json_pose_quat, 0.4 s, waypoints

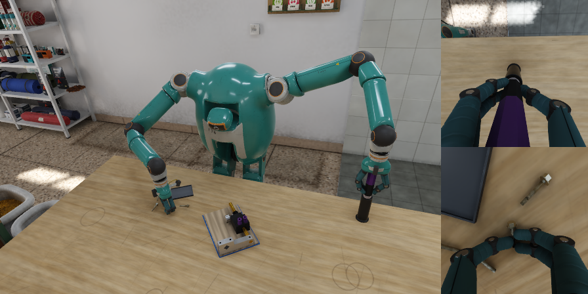R 453 -153 0, 2 4 -100, 55 83 4, 0, tips 0 -10 129, 12 7 130, -12 8 130. L 255 632 148, -2 -1 -100, 7 100 -1, 17, tips 0 16 145, 12 -17 147, -12 -19 146. Base. Camera 1220 502 906, -77 -37 -53, -38 92 -9
{"right": {"position": [0.453, -0.153, 0.000], "rotation": [0.006, 0.289, 0.957, 0.020], "gripper": 0.000, "thumb": [0.000, -0.010, 0.129], "index": [0.012, 0.007, 0.130], "middle": [-0.012, 0.008, 0.130]}, "left": {"position": [0.255, 0.632, 0.148], "rotation": [0.010, -0.033, -0.999, 0.005], "gripper": 0.017, "thumb": [0.000, 0.016, 0.145], "index": [0.012, -0.017, 0.147], "middle": [-0.012, -0.019, 0.146]}, "base": [0.000, 0.000, 0.000]}

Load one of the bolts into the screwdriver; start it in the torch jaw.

{"right": {"position": [0.453, -0.153, -0.002], "rotation": [0.006, 0.289, 0.957, 0.019], "thumb": [0.000, -0.008, 0.128], "index": [0.012, 0.003, 0.128], "middle": [-0.012, 0.002, 0.127]}, "left": {"gripper": 0.002, "thumb": [0.000, -0.013, 0.128], "index": [0.012, 0.010, 0.135], "middle": [-0.012, 0.007, 0.135]}}
